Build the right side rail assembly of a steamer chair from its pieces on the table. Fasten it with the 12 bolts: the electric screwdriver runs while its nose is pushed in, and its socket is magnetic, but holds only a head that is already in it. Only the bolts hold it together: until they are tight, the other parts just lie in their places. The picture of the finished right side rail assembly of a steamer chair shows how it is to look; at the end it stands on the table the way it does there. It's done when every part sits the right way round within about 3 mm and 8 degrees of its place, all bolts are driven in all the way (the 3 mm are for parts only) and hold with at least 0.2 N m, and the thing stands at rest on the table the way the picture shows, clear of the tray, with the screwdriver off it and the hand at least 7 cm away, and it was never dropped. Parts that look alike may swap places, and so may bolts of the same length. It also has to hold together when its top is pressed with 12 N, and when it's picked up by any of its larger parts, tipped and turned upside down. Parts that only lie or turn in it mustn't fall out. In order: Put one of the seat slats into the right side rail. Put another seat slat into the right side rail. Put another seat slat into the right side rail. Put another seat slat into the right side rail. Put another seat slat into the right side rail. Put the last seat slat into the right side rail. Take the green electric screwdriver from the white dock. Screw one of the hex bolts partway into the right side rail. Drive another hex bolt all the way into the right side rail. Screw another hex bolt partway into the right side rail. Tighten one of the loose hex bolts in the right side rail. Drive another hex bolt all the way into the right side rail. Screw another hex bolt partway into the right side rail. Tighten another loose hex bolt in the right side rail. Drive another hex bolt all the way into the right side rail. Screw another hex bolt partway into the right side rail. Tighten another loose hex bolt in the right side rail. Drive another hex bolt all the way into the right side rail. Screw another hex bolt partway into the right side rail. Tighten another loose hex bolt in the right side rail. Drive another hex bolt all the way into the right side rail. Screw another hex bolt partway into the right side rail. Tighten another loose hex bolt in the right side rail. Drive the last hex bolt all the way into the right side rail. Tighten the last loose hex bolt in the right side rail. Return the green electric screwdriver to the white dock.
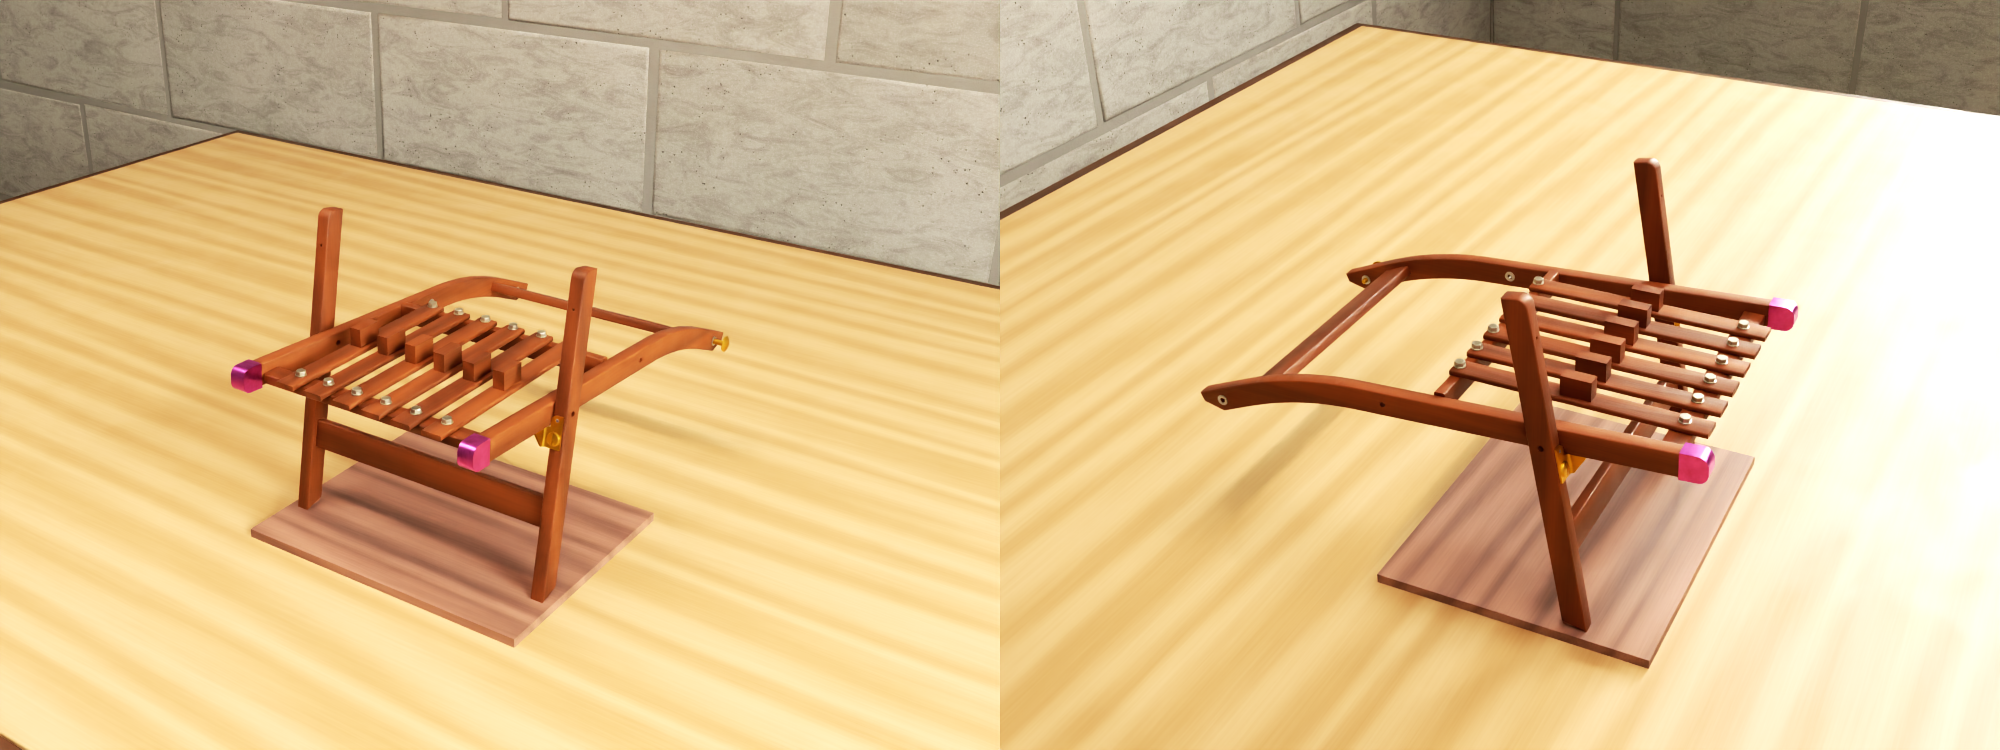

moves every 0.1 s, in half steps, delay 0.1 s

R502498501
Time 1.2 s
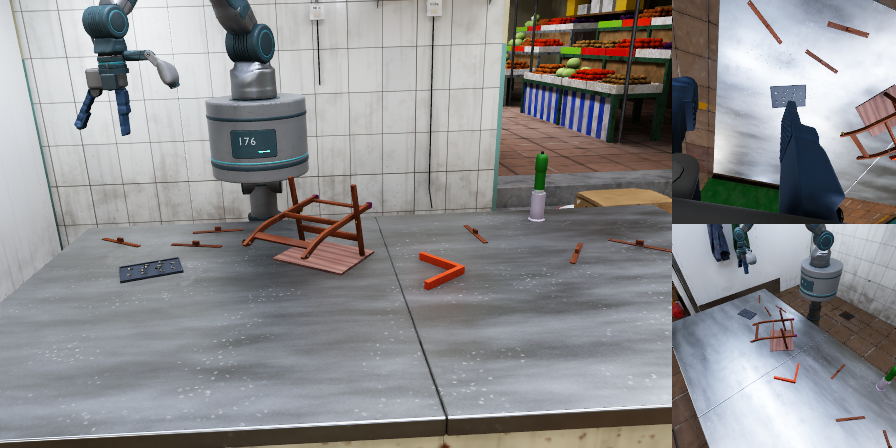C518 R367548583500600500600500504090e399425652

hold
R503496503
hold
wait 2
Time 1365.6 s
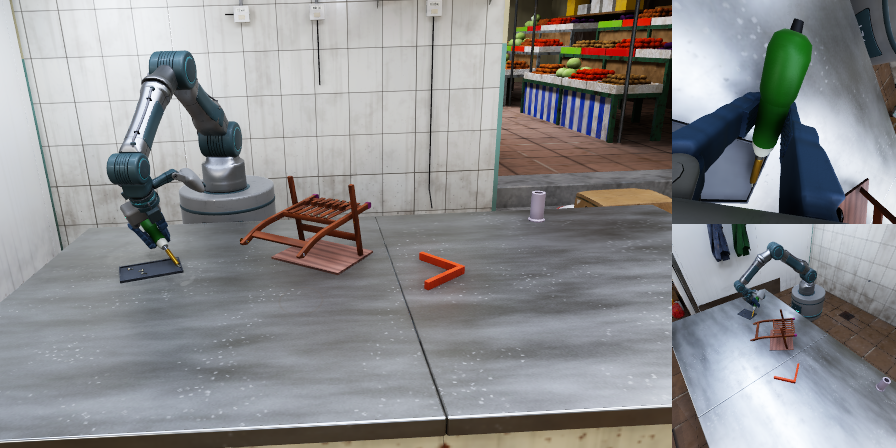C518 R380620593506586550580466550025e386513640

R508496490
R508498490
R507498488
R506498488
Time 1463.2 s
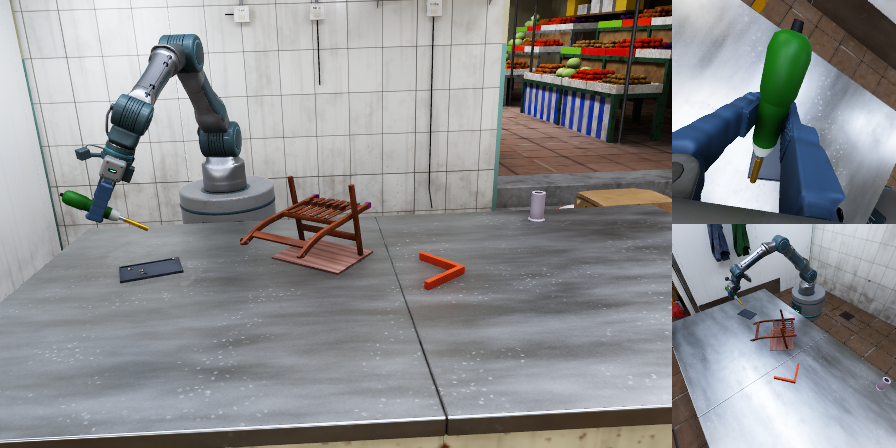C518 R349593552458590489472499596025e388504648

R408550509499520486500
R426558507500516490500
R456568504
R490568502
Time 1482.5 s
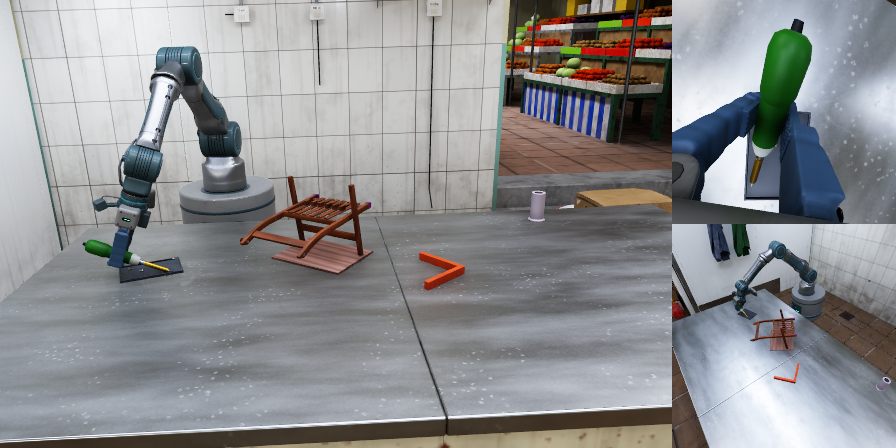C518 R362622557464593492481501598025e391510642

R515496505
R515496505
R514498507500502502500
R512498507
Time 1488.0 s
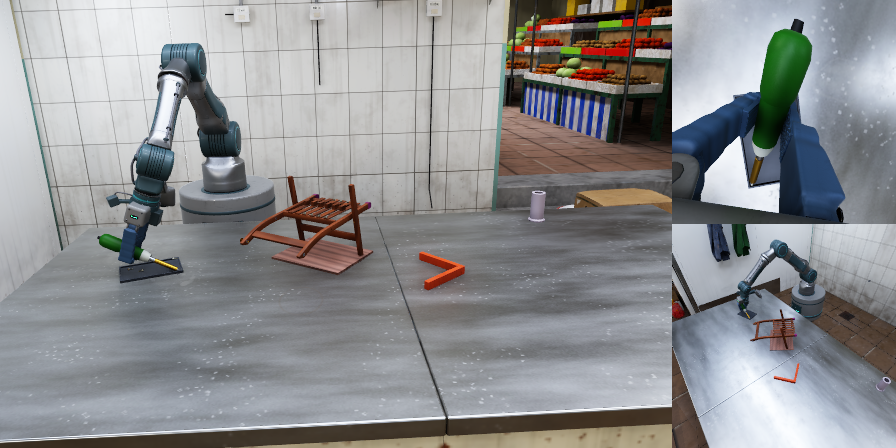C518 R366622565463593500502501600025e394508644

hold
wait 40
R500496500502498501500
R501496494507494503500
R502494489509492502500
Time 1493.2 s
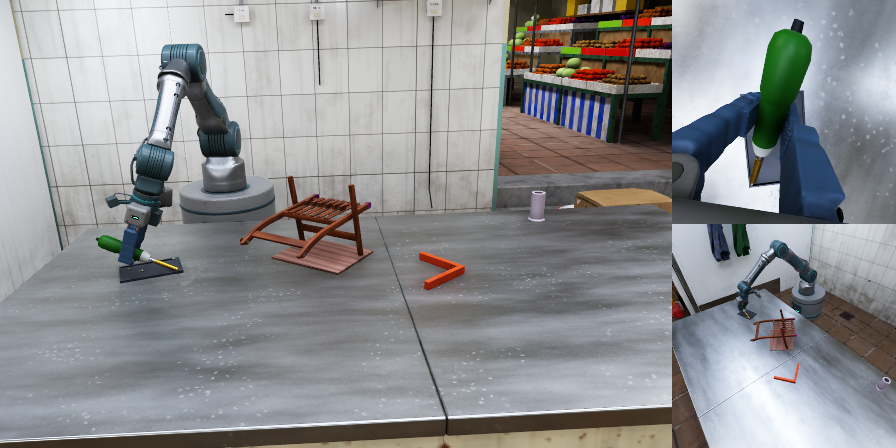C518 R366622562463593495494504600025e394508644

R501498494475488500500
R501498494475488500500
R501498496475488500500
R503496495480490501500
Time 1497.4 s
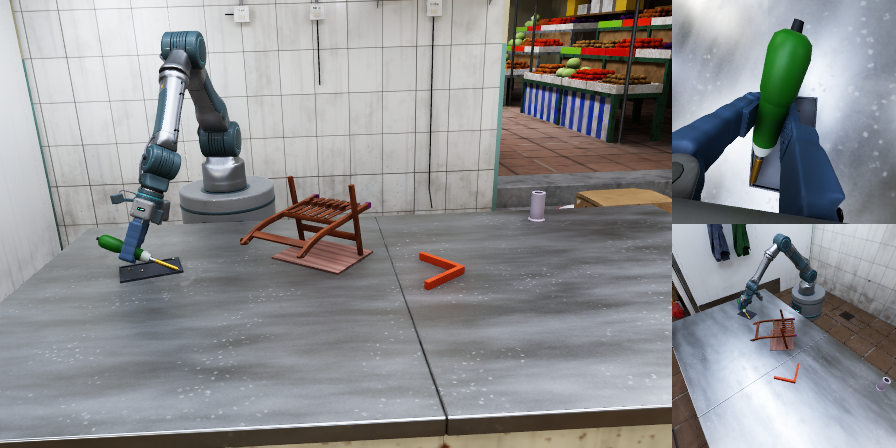C518 R366622560467588465482530594025e392500652

R492486502
R486482503
R477478507
R471476515
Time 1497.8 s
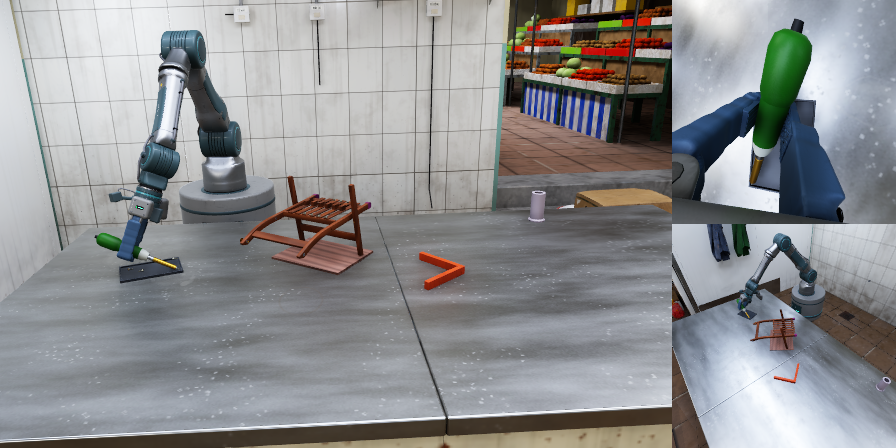C518 R365621560466588465481530594025e391499653

R467476518
R469478518
R478486511
R491490506
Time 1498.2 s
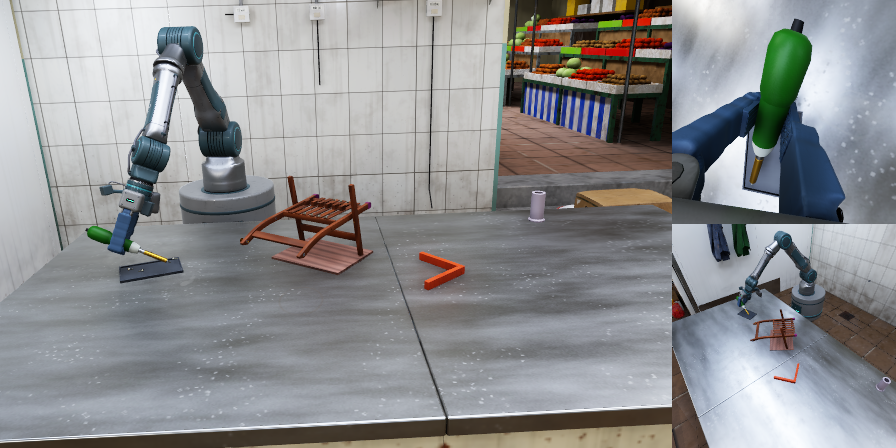C518 R358617563467588465482530594025e388496656

hold
hold
hold
hold
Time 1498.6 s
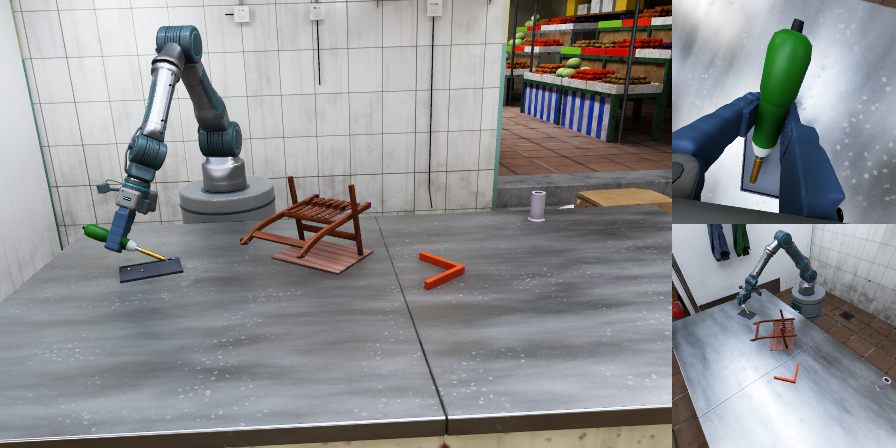C518 R357617563466588465482530594025e388496656

hold
hold
hold
hold
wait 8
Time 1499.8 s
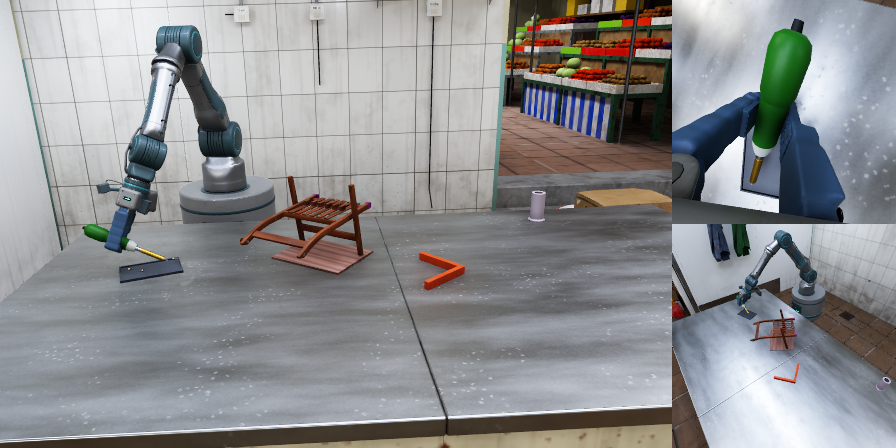C518 R357617563466588465482530594025e388496656

hold
hold
hold
hold
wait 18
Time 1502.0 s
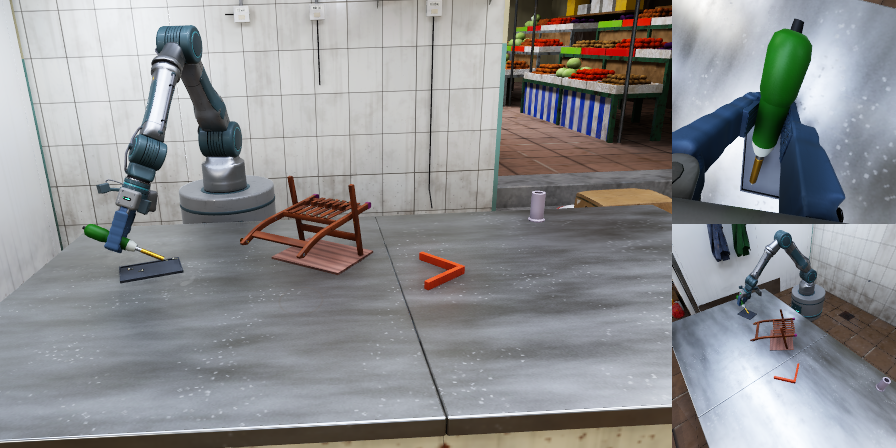C518 R357617563466588465482530594025e388496656

hold
hold
hold
hold
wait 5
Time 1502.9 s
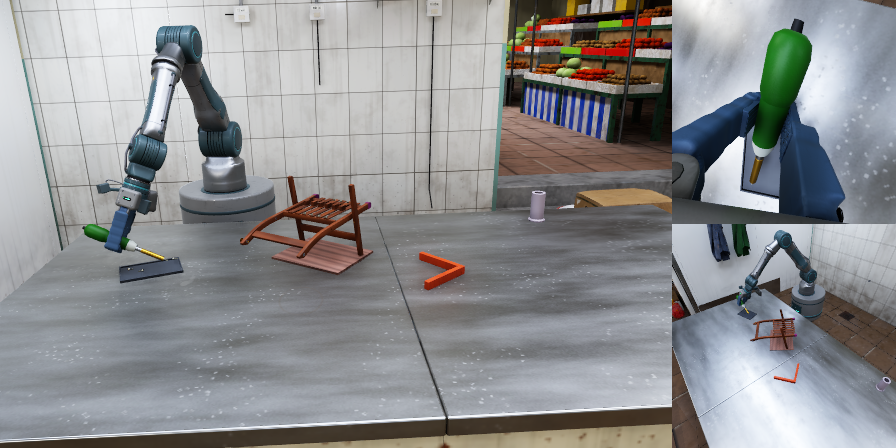C518 R357617563466588465482530594025e388496656

hold
hold
hold
hold
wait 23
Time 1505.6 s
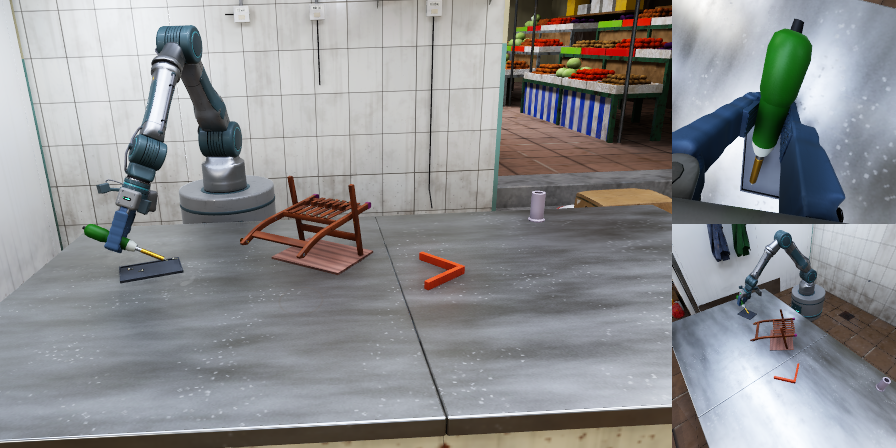C518 R357617563466588465482530594025e388496656

hold
hold
hold
hold
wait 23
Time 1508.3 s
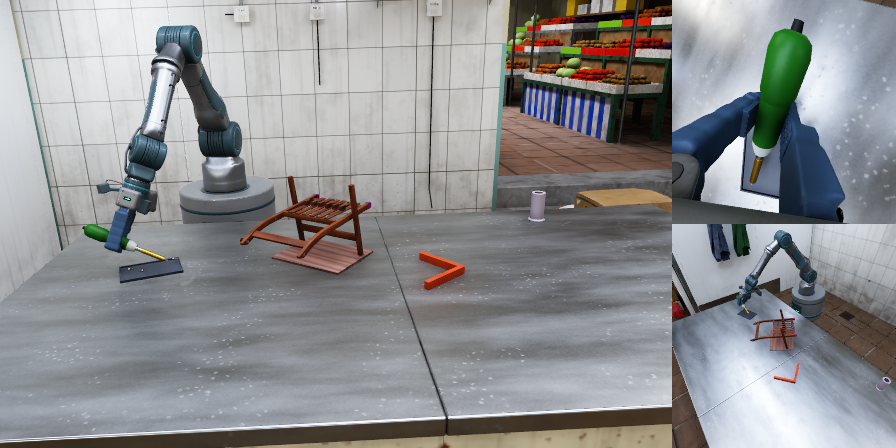C518 R357617563466588465482530594025e388496656

hold
hold
hold
hold
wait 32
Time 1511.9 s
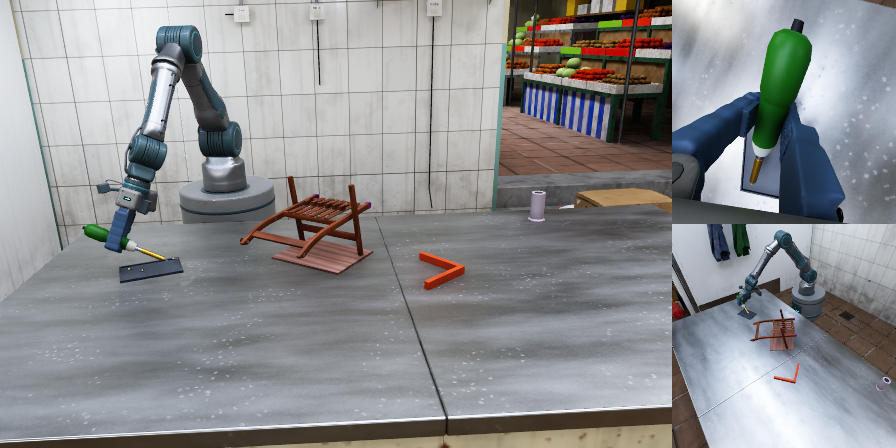C518 R357617563466588465482530594025e388496656

hold
hold
hold
hold
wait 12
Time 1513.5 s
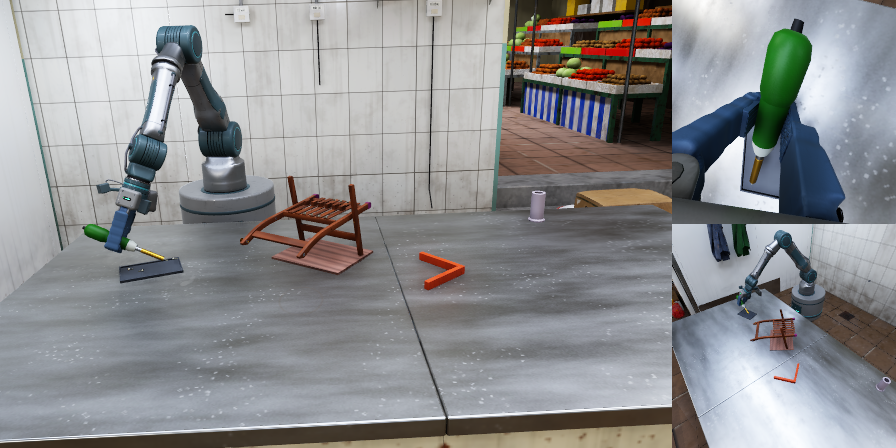C518 R357617563466588465482530594025e388496656

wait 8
R500492502
R502476501
R504454501
R512426506
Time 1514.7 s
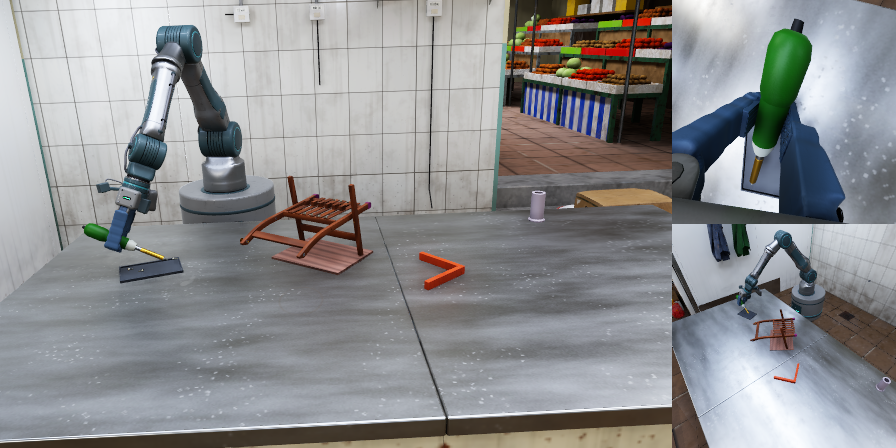C518 R357614563466588465482530594025e389495658

R523408509500500502500
R539400507504494507500
R552402502509488512500
R564408499512482518500
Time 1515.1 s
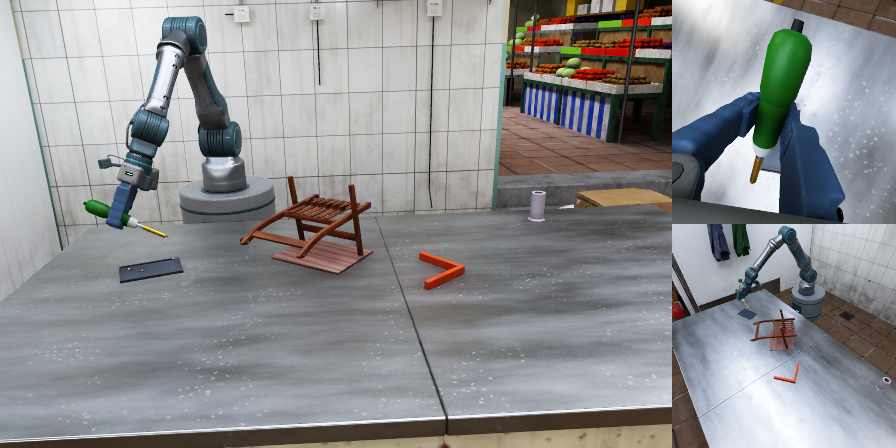C518 R363597564465587466478528594025e393488667

R572412500511482520500
R581416502509480522500
R583422503507480523500
R587428504505480523500
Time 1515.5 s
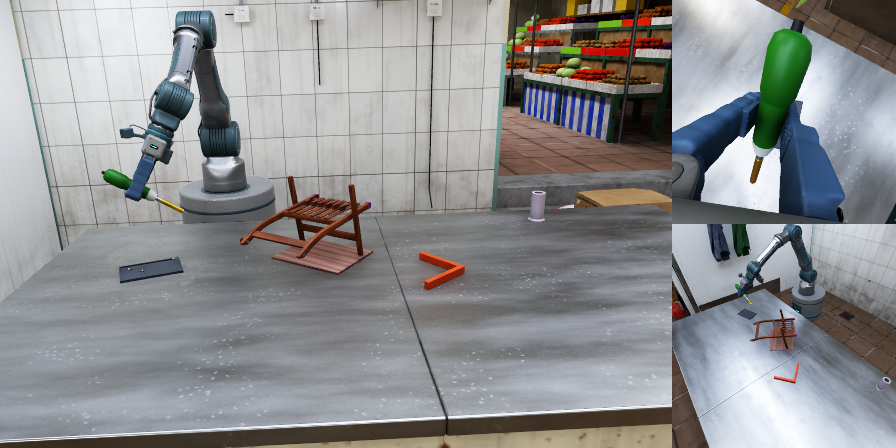C518 R378580564457584468462516591025e401485672

R588434508504482524500
R593438511500482525500
R596442514497482523500
R598446516497482523500
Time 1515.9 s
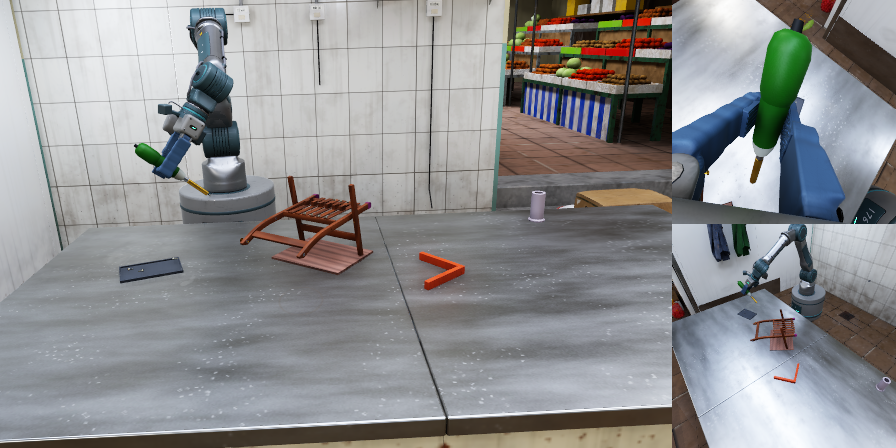C518 R393568565448578464450507587025e407484676

R598450516495482524500
R599454518493482522500
R600454522491482523500
R600456524489480521500
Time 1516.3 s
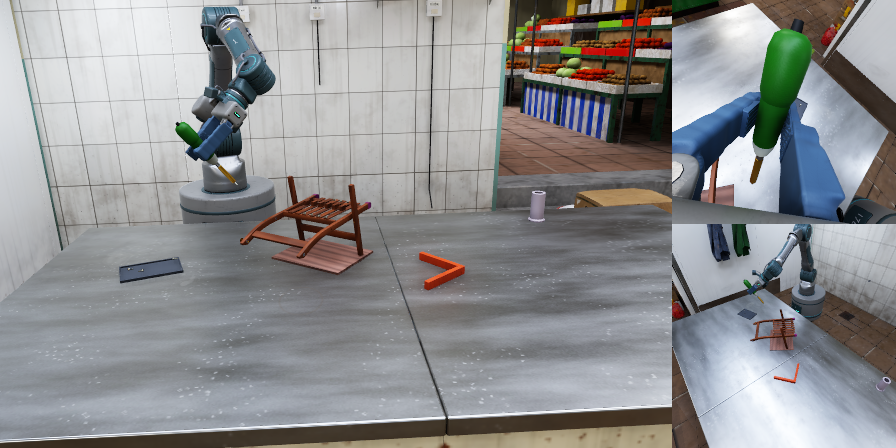C518 R414559568441567455439500579025e415484680

R601460526489480521500
R599464528486480520500
R600466530484480520500
R600472534480480519500
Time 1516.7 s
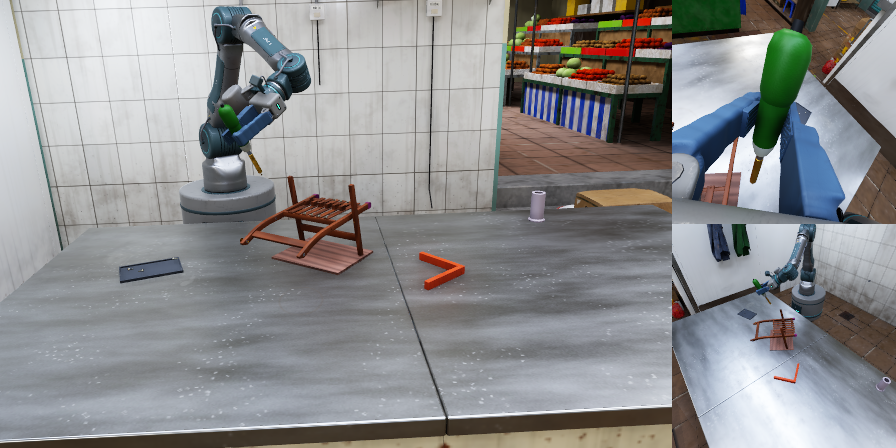C518 R437550574439551440428496569025e424484685

R601476538480480519500
R600480540477478518500
R596482543475476516500
R593486548472474513500
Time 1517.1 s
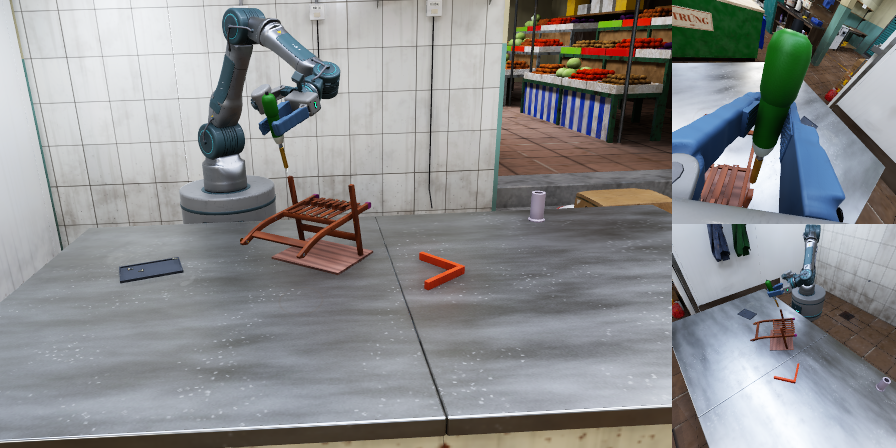C518 R458546581444533424419495558025e432485689

R592490550472474511500
R585500548472476511500
R576514544473478508500
R555540532482486504500
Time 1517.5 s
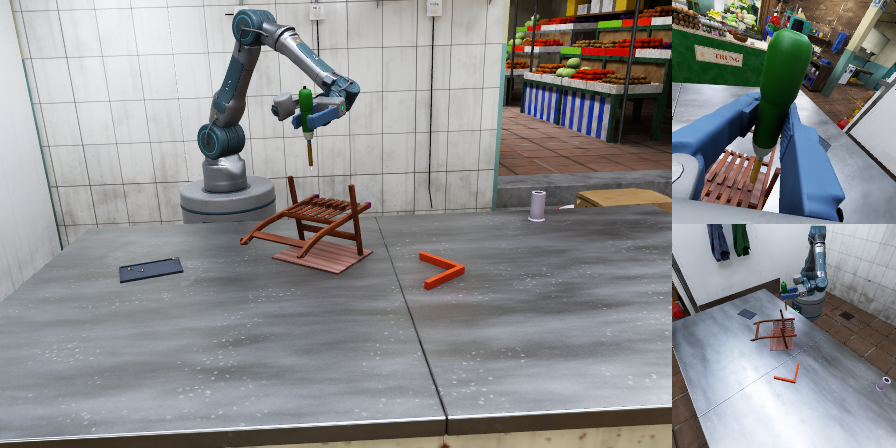C518 R477546591456512411410499544025e440487693

R535558518492494502500
R516564507
R503558503
R497544503
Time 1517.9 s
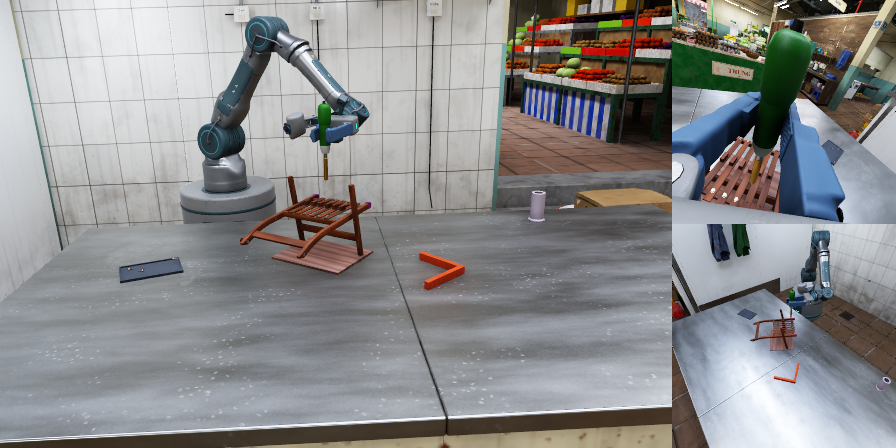C518 R484557594460506409408500540025e448492690

R497530503
R499514502
hold
hold
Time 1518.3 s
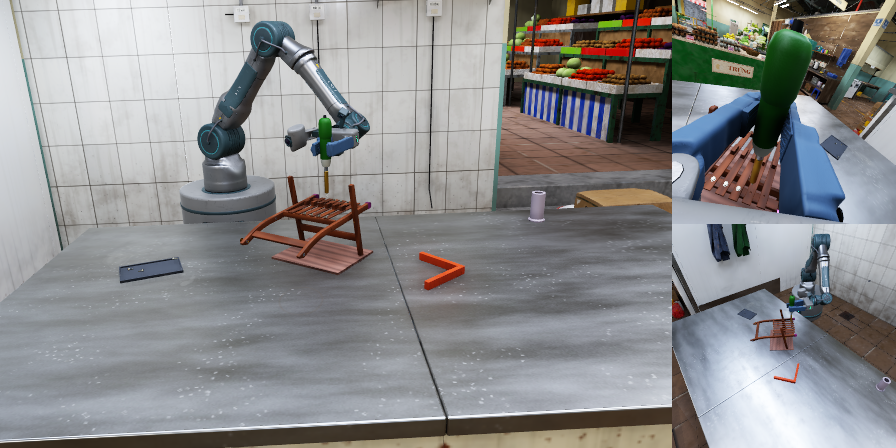C518 R484563594460506409408500540025e450494689

hold
hold
hold
hold
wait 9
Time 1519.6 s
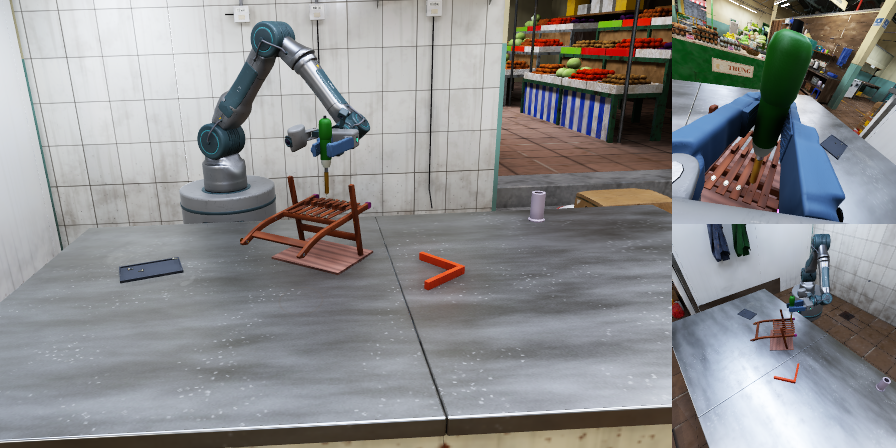C518 R484563594460507409408499540025e450494689

hold
hold
hold
hold
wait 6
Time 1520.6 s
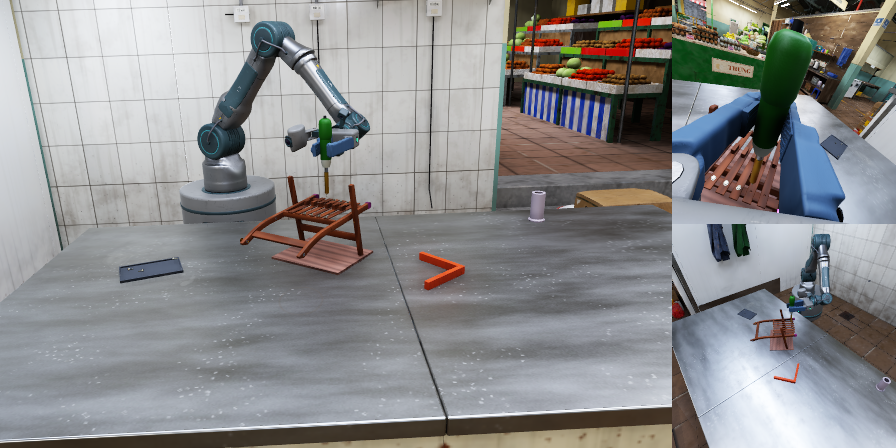C518 R484563594460507409408499540025e450494689

hold
hold
hold
hold
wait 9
